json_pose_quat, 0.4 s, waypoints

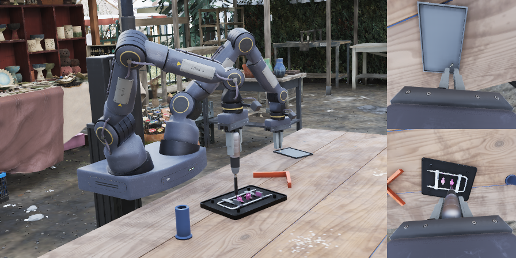R 464 -89 180, 0 -1 -100, 1 -100 1, 35. L 300 537 29, 0 0 -100, -40 -92 0, 10. Base. Camera 1277 -1398 583, -58 79 -21, 81 58 -6
{"right": {"position": [0.464, -0.089, 0.180], "rotation": [0.003, 1.000, 0.003, 0.002], "gripper": 0.035}, "left": {"position": [0.300, 0.537, 0.029], "rotation": [0.002, 0.979, -0.203, 0.001], "gripper": 0.010}, "base": [0.000, 0.000, 0.000]}

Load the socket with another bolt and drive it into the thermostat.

{"right": {"position": [0.464, -0.088, 0.176], "gripper": 0.000}}
